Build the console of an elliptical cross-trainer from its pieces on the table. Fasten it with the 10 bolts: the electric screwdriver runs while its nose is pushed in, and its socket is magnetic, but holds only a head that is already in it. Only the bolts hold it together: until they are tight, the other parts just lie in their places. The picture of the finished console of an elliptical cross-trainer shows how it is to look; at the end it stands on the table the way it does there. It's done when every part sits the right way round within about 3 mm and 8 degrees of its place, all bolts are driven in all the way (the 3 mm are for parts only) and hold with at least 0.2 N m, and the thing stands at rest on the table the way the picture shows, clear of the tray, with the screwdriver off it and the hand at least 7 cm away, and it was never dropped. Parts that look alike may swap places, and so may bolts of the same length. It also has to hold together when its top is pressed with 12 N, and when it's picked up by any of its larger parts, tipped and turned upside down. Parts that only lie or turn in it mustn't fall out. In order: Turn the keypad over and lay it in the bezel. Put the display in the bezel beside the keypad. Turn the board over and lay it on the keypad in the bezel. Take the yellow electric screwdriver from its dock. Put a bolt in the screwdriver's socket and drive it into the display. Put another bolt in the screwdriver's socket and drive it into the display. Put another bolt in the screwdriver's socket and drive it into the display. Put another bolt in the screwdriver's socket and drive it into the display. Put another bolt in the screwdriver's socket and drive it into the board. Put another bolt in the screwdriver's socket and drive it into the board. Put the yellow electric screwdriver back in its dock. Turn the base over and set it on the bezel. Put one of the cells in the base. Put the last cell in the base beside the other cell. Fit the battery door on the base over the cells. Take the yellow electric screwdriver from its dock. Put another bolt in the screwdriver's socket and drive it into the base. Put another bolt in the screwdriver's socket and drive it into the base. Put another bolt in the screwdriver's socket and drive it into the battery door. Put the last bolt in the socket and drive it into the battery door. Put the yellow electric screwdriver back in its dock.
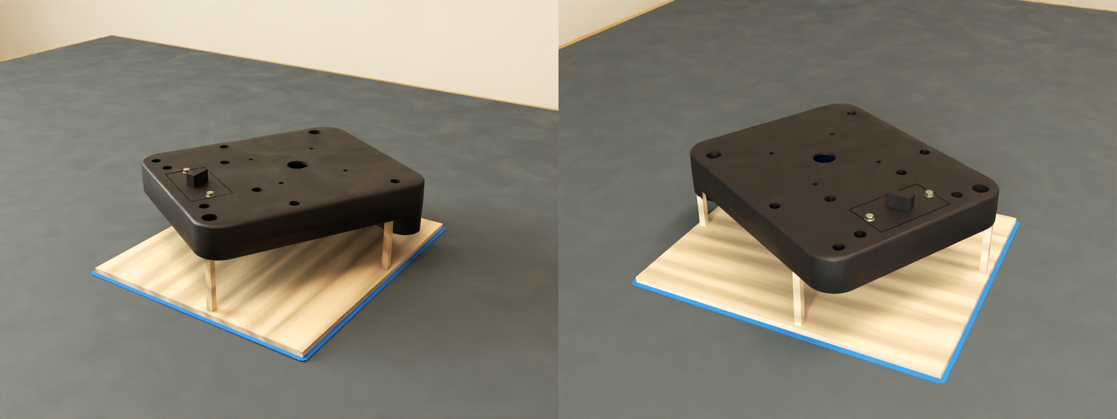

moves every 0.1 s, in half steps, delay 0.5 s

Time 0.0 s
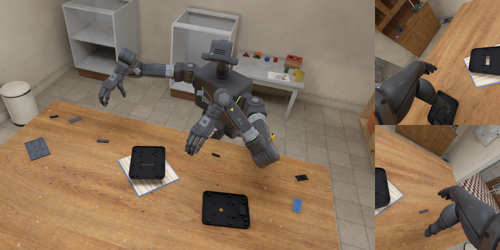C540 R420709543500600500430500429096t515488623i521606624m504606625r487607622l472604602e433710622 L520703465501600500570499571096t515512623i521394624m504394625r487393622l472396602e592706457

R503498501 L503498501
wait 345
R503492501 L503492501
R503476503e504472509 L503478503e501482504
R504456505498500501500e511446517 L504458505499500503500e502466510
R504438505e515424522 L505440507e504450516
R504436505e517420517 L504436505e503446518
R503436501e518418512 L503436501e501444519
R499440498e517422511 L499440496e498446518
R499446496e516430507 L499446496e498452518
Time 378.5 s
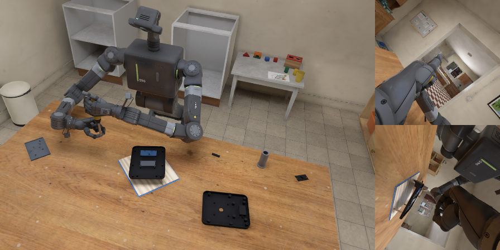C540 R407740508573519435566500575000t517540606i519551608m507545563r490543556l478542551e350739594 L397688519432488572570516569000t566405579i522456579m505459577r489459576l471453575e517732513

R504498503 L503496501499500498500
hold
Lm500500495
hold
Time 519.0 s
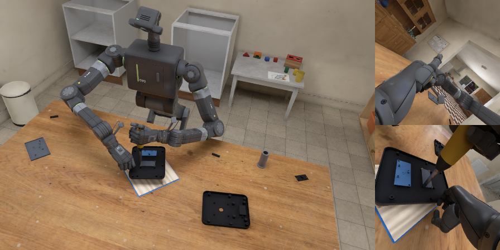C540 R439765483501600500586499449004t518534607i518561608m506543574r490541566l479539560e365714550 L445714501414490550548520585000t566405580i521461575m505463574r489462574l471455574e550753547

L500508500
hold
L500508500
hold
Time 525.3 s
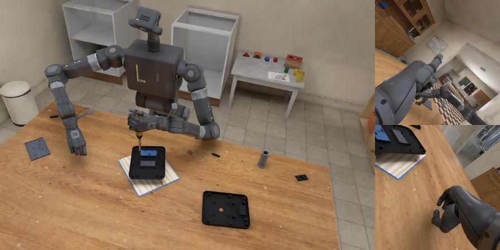C540 R379761500500600500547500412003t518534607i518561608m506543574r490541566l479539560e332705592 L444694500414489550547519586000t566405580i521461575m505463574r489462574l471455574e543752540

R388508533501530502500
R387510536501530502500
R390508536500530500500
R394506535500530500500
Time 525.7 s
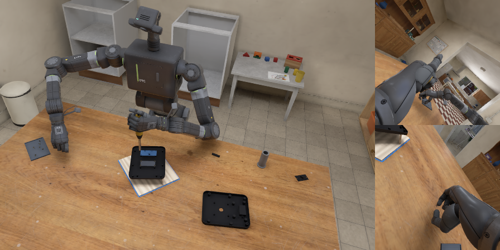C540 R357763506501600500529500404003t518534607i518561608m506543574r490541566l479539560e329701604 L444694500414489550547519586000t566405580i521461575m505463574r489462574l471455574e543751540

R399502532500528500500
R402504533501526502500
R417514527499522503500
R438524520499516503500
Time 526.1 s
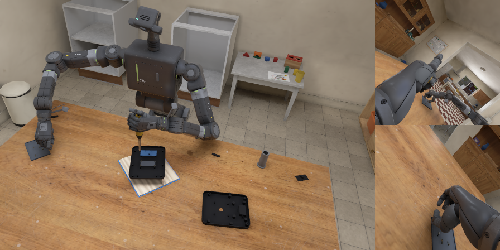C540 R335765513500600500509500400003t518534607i518561608m506543574r490541566l479539560e328698612 L444694500414489550547519586000t566405580i521461575m505463574r489462574l471455574e543751540

R463532511500510500500
R484532504
R498522501e500502491
hold
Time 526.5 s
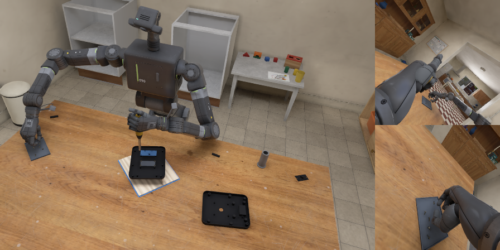C540 R316766519501600501491501400003t518534607i518561608m506543574r490541566l479539560e328697616 L444694500414489550547519586000t566405580i521461575m505463574r489462574l471455574e543751540

hold
R503498501 L504496503
hold
hold
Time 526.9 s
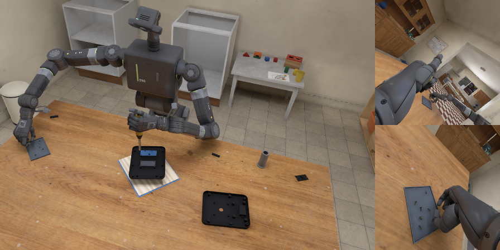C540 R309773521501600500485501401003t518534607i518561608m506543574r490541566l479539560e328698615 L444694500414489550547519586000t566405580i521461575m505463574r489462574l471455574e543752540

hold
hold
hold
hold
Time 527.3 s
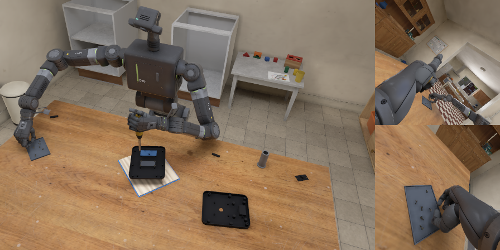C540 R309773521501600500485500401003t518534607i518561608m506543574r490541566l479539560e328698615 L444693500414489550548519586000t566405580i521461575m505463574r489462574l471455574e543752540

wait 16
R503498501
R504502500
R506506499
R508510498499500503500
R508510498
R510508497
R508508498
R508508498
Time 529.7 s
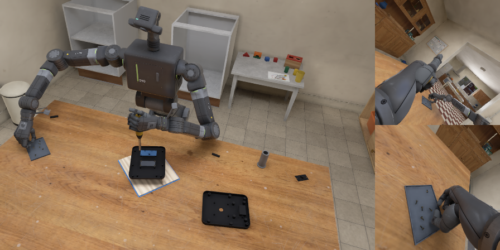C540 R309774520501600500485500401003t518534607i518561608m506543574r490541566l479539560e328698614 L444693500414489550547519586000t566405580i521461575m505463574r489462574l471455574e543752540

R504510500
R502510499
R500510500
R502510499
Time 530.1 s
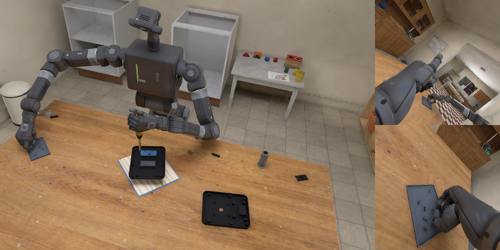C540 R310776520499600500485500401003t518534607i518561608m506543574r490541566l479539560e329699614 L445693500414489550547519586000t566405580i521461575m505463574r489462574l471455574e543752540

R503510501
R503510501
R503506501
R503496501
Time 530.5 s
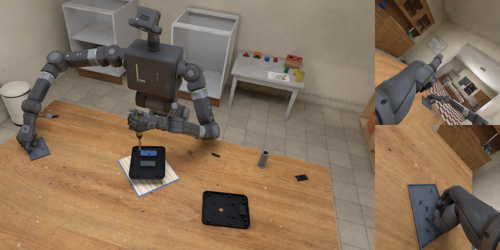C540 R311779520500600500485500401003t518534607i518561608m506543574r490541566l479539560e329700613 L444693500414489550547519586000t566405580i521461575m505463574r489462574l471455574e543752540

hold
hold
hold
hold
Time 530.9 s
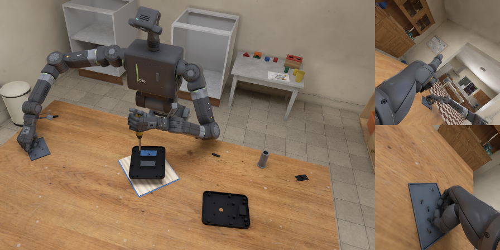C540 R311781519499600500484500401003t518534607i518560608m506543574r490541566l479539560e329701612 L445693500414489550547519586000t566405580i521461575m505463574r489462574l471455574e543751540

hold
hold
hold
hold
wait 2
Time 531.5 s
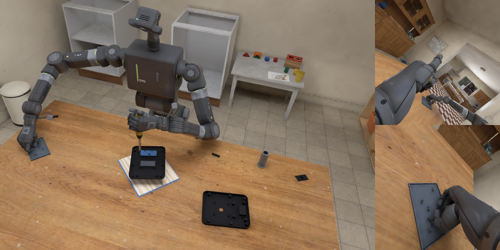C540 R311780519499600500485500401003t518534607i518560608m506543574r490541566l479539560e329701612 L444693500414489550547519586000t566405580i521461575m505463574r489462574l471455574e543752540

R501496502t500504500i501495500
hold
Ri501495500
Rt500502500i500495500
Ri500495500
Rt500502500
Rt499504499
Rt500505499
Rt500501498i500497498l500500499
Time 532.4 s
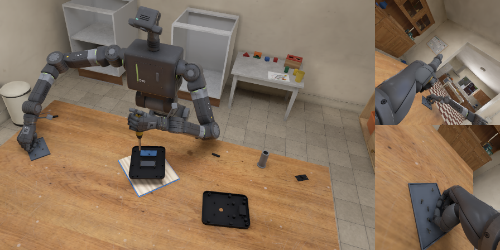C540 R311780520499600500485500401000t518537607i519555608m506543574r490541566l479539560e329701613 L444693500414489550547519586000t566405580i521461575m505463574r489462574l471455574e543752540

R503496501t501503497i501494496m500500498r500500498l500500498
R503492501m500500497r500500497l500500497
R503490501t500505498m500500497r500500497
R501490502t500506497m500500497r500500497l501501497
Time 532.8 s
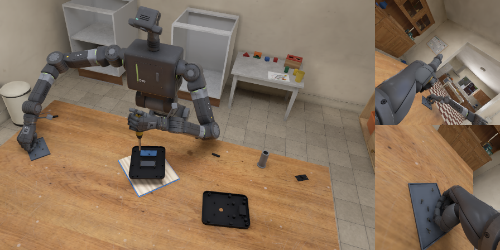C540 R311780520499600500485500401000t517539607i519552609m506543574r490541566l479539560e329701613 L445693500414489550547519586000t566405580i521461575m505463574r489462574l471455574e543752540

Ri501494496m500500497r500500497
Rt501506497m500500497r500500497l501501498
R503496501m500500497r500500497l500500498
Rm500500497l500500498
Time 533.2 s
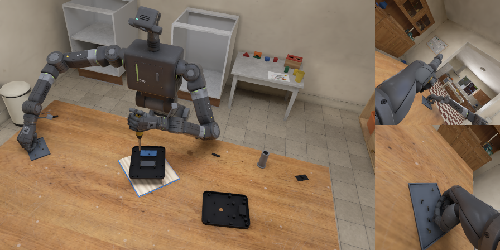C540 R311780520499600500485500401000t518539606i519551608m506543572r490541563l479539557e329700613 L444694500414489550547519586000t566405580i521461575m505463574r489462574l471455574e543752540

Rm500500497r500501497l500500498
Rm500500497l500501498
Rm500501498
Rr499501499
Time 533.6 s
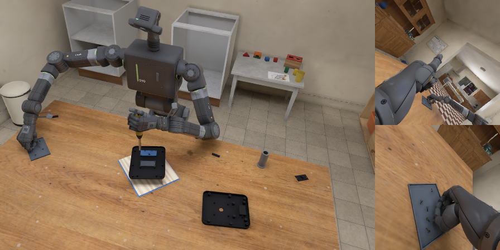C540 R311779520499600500485500401000t518539606i519551608m506543568r490541560l479540554e329700613 L444693500414489550547519586000t566405580i521461575m505463574r489462574l471455574e543752540

Rt501511494i502489493m500501500r499501500
Rt502512493i503489492m500500502r500501501l500500501
R501490502i503488492r500500502l500500502 L501496502
R503480501t502513492i503488491 L496496502
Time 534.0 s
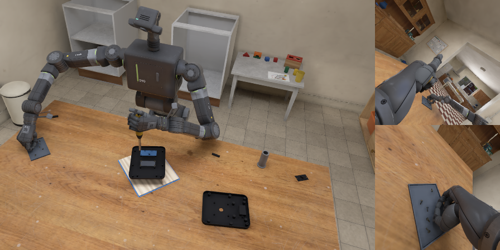C540 R311779520499600500485500401000t518539606i519551608m507544564r490541557l479541552e329700613 L444693500414489550547519586000t566405580i521461575m505463574r489462574l471455574e543752540

R508464498501494502500i503487491 L492494502
R519456497501486502500t502514491 L488494502
R535460493504474503500t502515491i503486490 L483492502
R550470491505464504500 L479492502
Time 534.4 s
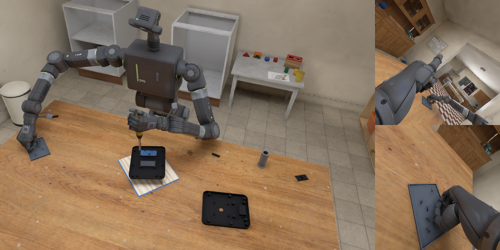C540 R311779520499600500485500401000t518539606i519551608m507544565r490542558l478541552e329700613 L444693500414489550547519586000t566405580i521461575m505463574r489462574l471455574e543752540

R564482488506452506500t502516490i503485489 L475492504
R570486487505446504500i503485488l501500499 L471492504
R575488487502442504500t502517489i503484488m500500499r500500499 L469490505
R576486489500440504500i504484487 L464488506
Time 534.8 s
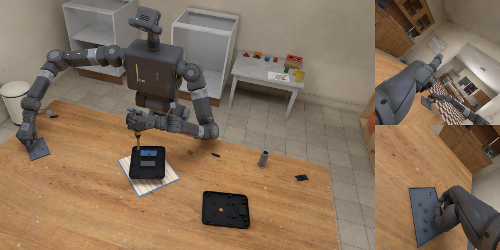C540 R314772519498600501493501400000t518539607i519551608m507544565r490542558l478541553e328698614 L442693500414489550548519586000t566405580i521461575m505463574r489462574l471455574e542751539

R577488490497440504500t503518488i504483487r500501499 L460486506
R574488490494442501500i504483486 L457484505499500498500
R572486491491442500500t503519487i504482486m500501499 L454484507499502498500
R571486493490442499500i504482485r500500499l500500499 L449484507
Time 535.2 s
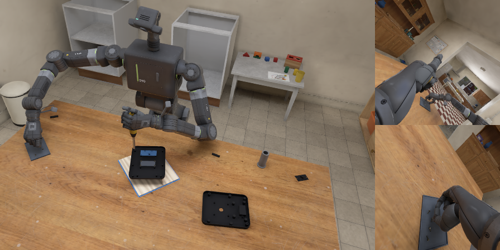C540 R326769517494600503527504404000t518539607i519551608m507544565r490542558l479541553e329699611 L436692501414489550548519586000t566405580i521461575m505463574r489462574l471455574e538751536

R571484496487442498500t503520486e503506480 L446484509
R570484499485442497500i504481484 L446484509
R569482497480444497500t503521485m500500499r500501499 L447482508
R567482498477446494500 L447484508
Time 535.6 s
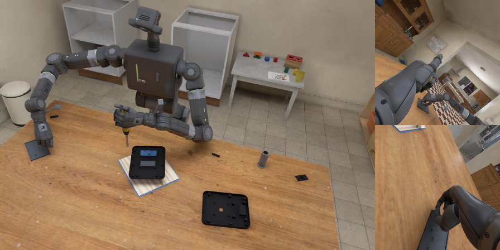C540 R339768514492600496562502421000t518539607i519551608m507544564r490543557l479541552e329702608 L427689502415489551548519585000t566405580i521461575m505463574r489462574l471455574e531750532

R565482499476446493500 L446484509e453488484
R564482500473446492500l500501500 L445486507e463480477
R559482500471450493500 L446486506e470474470
R557482501470450491500 L448486505499500498500e472470470
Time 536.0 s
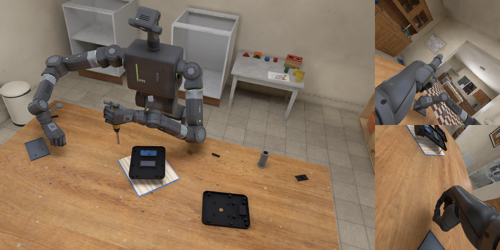C540 R353765513497599484587495451000t518539607i519551608m507545563r490543556l478541551e330703604 L416687503415489551549519585000t566405580i521461575m505464574r489462574l471455574e521749529

R556480502467452490500 L447486508499502498500e470470470
R556478502464454488500 L446484509e467468472
R555480505461456487500 L446486509
R554478503458458486500 L446484509e452480492
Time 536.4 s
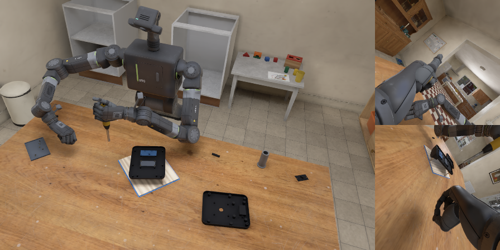C540 R365762512510594468598484486000t518539607i519551608m507545563r490543556l478542551e331707602 L405685505415489551549520585000t566405580i521461575m505464573r489462574l471455574e513746525

R554478503458460486500 L447484508
R550478505457462484500 L451482506
R551478506455464483500t504521485 L454484507500500500500
R547478507455466483500 L456484508
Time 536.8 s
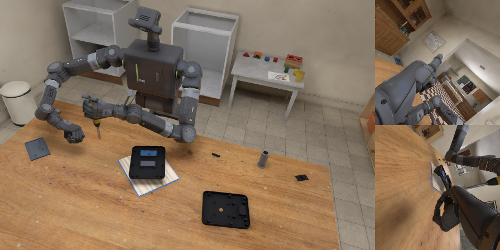C540 R376758511529584453595478520000t518539607i519551608m507545563r490543556l478542551e332711600 L394682506416489552550520584000t566405580i521461575m505464573r489462574l471455574e507740520

R545478508453468484500 L461486507e465480494
R545478508452470483500e521546498 L464486508499500498500e475472486
R547480507451474481500e531562499 L469492505m500499494
R547482502454478482500e540570494 L473494505e484476488
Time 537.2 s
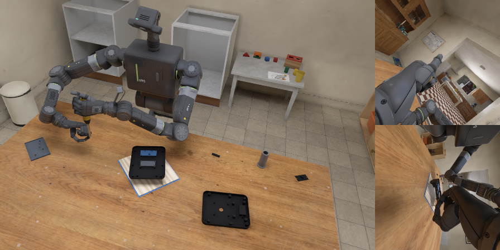C540 R386753511550564442584479550000t518539607i519551608m507545563r490543556l478542551e334716599 L384680507416489553550519584000t566405580i521461575m505464573r489462574l471455574e497737520

R548484492463482486500e543566483 L481504503
R550484482474488489500e546556471 L491510500e503486489
R547488477486492494500 L498514501
R536490478e530528475 L503510501
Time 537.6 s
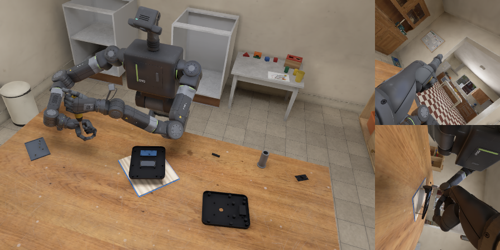C540 R396748512568538437570490571000t518539607i519551608m507545563r490543556l478542551e338724598 L376678508416489553550520584000t566405580i521461575m505464573r489462574l471455574e492733519

R522494486 L504506503
hold
R503498501
hold
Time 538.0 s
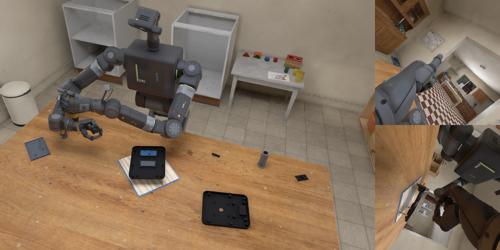C540 R405745509577519439563499578000t518539607i519551608m507545563r490543556l478542551e346735594 L373680508416489553550520584000t566405580i521461575m505464573r489462574l471455574e492731517

hold
R503498501498500501500
hold
hold
hold
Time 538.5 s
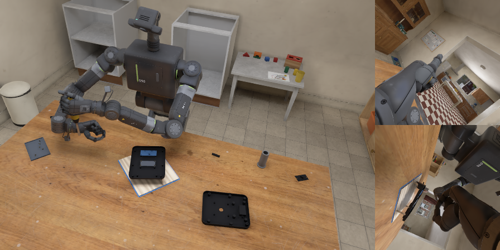C540 R407745507577519439562500578000t518539607i519551608m507545563r490543556l478542551e349737592 L373681508416489553550519584000t566405580i521461575m505464573r489462574l471455574e492732518

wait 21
L509498504500504500500
L522500511498512501500
L535502518497516499500
L544504519499520498500
L545506521499520498500e560454463
L549508519499520498500
L554508528499524498500e524542519
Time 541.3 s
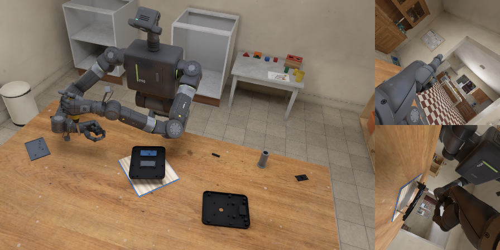C540 R407745507577519439562500578000t518539607i519551608m507545563r490543556l478542551e349737592 L374682509417489555553519583000t566405580i521461575m505464573r489462574l471455574e494730515

L557506530500528500500e518556529
L562504530498530501500
L558504528498528501500
L552504524498524501500
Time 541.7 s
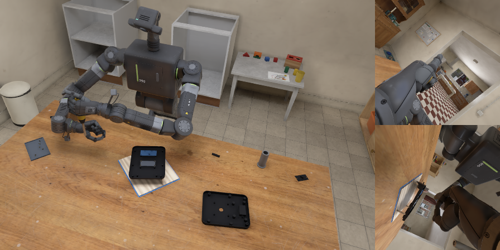C540 R407745507577519439562501578000t518539607i519551608m507545563r490543556l478542551e349737592 L382684513425489565563519576000t566405580i521461575m505464573r489462574l471455574e506723509

L535506518497518499500
L523508513497512499500
L513506507
hold
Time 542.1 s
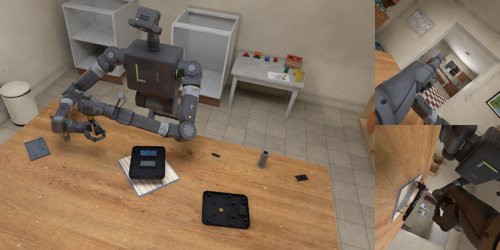C540 R407745507577519439562500578000t518539607i519551608m507545563r490543556l478542551e349737592 L394686518437489577575519563000t566405580i521461575m505464573r489462574l471455574e509732514

L504498503500502500500
hold
hold
hold
